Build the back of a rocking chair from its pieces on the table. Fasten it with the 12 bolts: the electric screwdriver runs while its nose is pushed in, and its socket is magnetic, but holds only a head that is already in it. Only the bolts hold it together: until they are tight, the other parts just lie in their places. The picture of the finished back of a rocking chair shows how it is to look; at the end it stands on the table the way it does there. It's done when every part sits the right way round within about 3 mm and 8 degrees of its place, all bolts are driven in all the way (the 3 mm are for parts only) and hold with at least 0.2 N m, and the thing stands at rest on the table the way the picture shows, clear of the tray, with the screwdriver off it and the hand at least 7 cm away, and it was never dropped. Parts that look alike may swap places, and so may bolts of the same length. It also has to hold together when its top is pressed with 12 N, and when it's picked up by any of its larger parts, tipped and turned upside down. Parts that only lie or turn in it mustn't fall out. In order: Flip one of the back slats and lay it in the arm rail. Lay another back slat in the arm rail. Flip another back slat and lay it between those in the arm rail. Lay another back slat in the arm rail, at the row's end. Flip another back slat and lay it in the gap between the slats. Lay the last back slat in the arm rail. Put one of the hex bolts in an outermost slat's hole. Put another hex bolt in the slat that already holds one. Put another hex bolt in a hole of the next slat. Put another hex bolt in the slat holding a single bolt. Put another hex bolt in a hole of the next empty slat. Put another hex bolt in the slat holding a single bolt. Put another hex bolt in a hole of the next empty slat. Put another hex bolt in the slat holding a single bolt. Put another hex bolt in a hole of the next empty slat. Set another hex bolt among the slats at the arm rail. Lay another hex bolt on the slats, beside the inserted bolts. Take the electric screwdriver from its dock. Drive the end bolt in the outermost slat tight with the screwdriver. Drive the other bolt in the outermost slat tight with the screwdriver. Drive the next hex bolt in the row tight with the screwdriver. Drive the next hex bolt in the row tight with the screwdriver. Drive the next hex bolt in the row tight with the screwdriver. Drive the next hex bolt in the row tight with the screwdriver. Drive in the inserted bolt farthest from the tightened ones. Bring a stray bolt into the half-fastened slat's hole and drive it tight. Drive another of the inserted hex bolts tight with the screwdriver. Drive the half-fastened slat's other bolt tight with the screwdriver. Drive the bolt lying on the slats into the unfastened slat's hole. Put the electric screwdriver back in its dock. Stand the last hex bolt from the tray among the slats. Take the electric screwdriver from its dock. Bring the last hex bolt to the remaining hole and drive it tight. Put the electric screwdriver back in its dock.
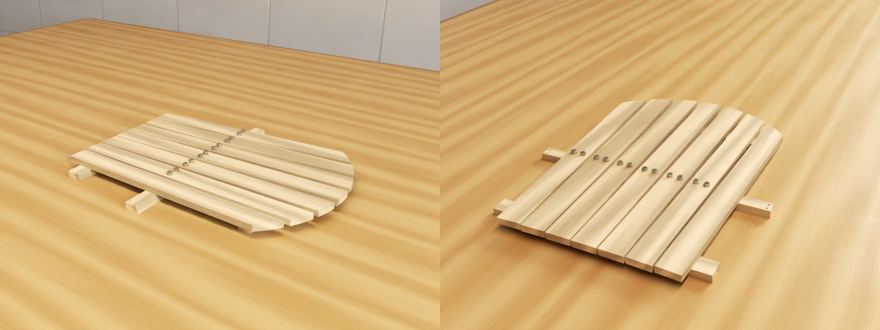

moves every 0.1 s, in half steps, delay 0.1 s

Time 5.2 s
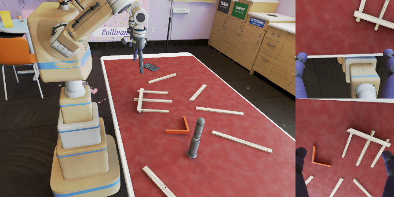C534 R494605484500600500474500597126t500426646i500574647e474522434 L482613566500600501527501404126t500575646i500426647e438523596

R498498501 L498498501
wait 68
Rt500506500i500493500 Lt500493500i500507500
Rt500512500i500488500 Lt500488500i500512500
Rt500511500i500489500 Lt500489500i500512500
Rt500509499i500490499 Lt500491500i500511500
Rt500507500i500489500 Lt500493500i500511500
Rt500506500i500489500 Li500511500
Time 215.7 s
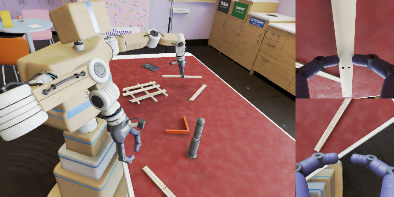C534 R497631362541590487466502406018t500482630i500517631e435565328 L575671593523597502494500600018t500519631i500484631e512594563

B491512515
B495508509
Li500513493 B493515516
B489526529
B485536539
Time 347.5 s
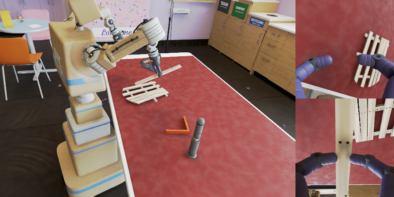C534 R525637523528595517466493594018t500480631i500515631e507555460 L467638617552585491570451447039t500528630i500473631e387566654

R485532544491488512500 L551530406462524472500
R484532546491488512500 L551530404462524472500
R485532544493490511500 L553530406462522472500e542588506
R487534544493490511500 L557534405460522469500
R487532542493490511500 L556536409462522470500
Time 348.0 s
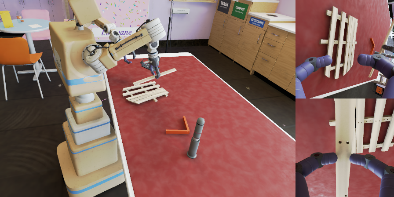C534 R521647535516598510458498591018t500480631i500515631e509559477 L481647591563562453545422457039t500528630i500473631e396586658

R487534542493488513500 L557540407462524470500
R487534542493488513500 L556538409462522470500
R487532542493490511500e488524563 L554538409462522472500e567614441
R486528538496490509500 L551534414464520472500
R488522530496492509500 L542530424471516476500
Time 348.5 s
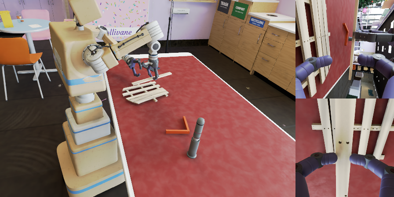C534 R517658548503600503448499586018t500480631i500515631e508566494 L498657565560522423514402484039t500528630i500473631e413614650

R492514523499494506500 L531520444480510482500
R494510515499496504500 L520510462486506488500
R496502507 L508504484
hold
hold
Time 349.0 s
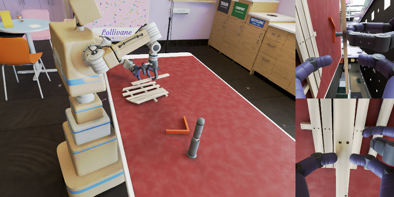C534 R516661553498600501445498583018t500480631i500515631e506570501 L505661554555504417502400497039t500528630i500473631e421630636

hold
L499496498
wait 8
L499498498
L507496487
L514494477500498500500t500497500i500503499
L517494473t500497499i500504498
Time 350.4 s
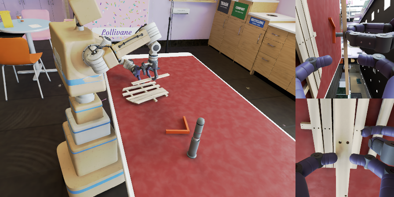C534 R516661553499600501445498583018t500480631i500515631e506570501 L505661554556504417503400497039t500528630i500473631e422630635

L514498477t500495499i500508497
L511498480t500494498i500511496
L510498484t500493498i500511496
L507496489t500494498i500509497
Lt500494498i500507498
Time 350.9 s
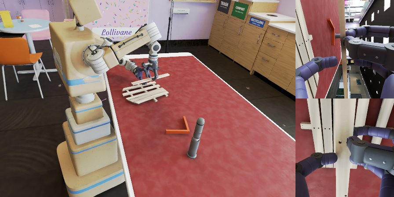C534 R516661553499600501445498583018t500480631i500515631e506570501 L509661548556504417503400497023t500522628i500482628e425631630

Lt500503503i500493505
Li500491505
Lt500505503
hold
hold
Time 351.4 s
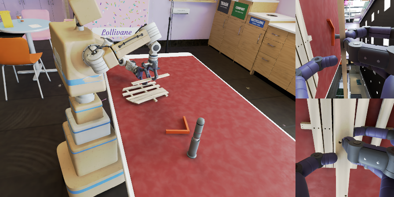C534 R516661553499600501445498583018t500480631i500515631e506570501 L510661547556504417503400497024t500521630i500480630e426631630

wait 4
Lt500493500i500505500
hold
Li500505500
Lt500497500i500505500
Lt500498500i500505500
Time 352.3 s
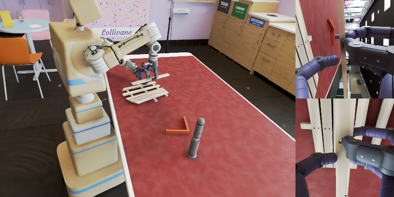C534 R516661553499600501445498583018t500480631i500515631e506570501 L510661547556504417503400497016t500516630i500483631e426631630

Lt500498500i500505500
Lt500497500i500505500
Lt500496500i500505500
Lt500496500i500500499
Lt500496500i500499500
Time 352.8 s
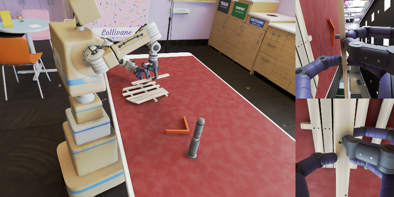C534 R516661553498600501445498583018t500480631i500515631e506570501 L510661547556504417503400497005t500511630i500489631e426631630

Lt500499498i500505497
Lt500496496i500513494
Lt500493493i500518489
Lt500492494i500516490
Ri500486492 Lt500491494
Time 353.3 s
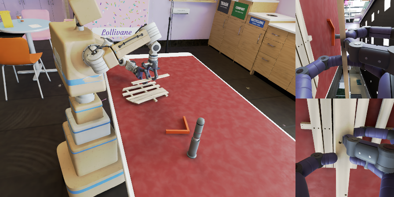C534 R516661553498600501445498583018t500481631i500515631e506570501 L510661547556504417503400497002t500510629i500491630e426631630

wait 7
Rt500506497i500490495
Rt500501499i500498499
Rt500498500i500501500
Rt500496500i500504500
Rt500493500i500509500 Li500516490
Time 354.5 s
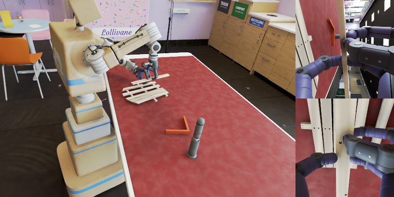C534 R516661553499600501445498583018t500481630i500515632e506569501 L510661547556504417503400497002t500509629i500491630e426631630

Rt500491500i500514499
Rt500495500i500510499
Ri500505500
hold
Ri500499500
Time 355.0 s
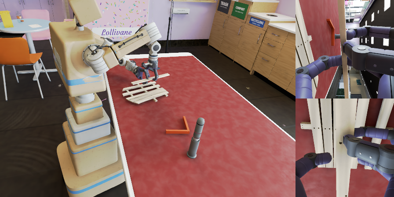C534 R516661553499600501445498583040t500472630i500528631e506570501 L510661547556504417503400497002t500510629i500491630e426631630

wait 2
R497494497 Lt500492495
R497486497
R499476496
R501468488
R500464475 L499494498499500504500
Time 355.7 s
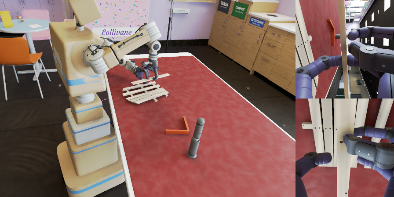C534 R516659553499600501445498583039t500472630i500527631e506568500 L510661547556504417503400497002t500510629i500491630e426631630

R501468455 L499484498495500511500
R504476435 L498472500489500520500
R505488417502500500500 L498458500480498530500
R504498404e520492412 L501444502471496542500
R498504409 L505426503462496552500
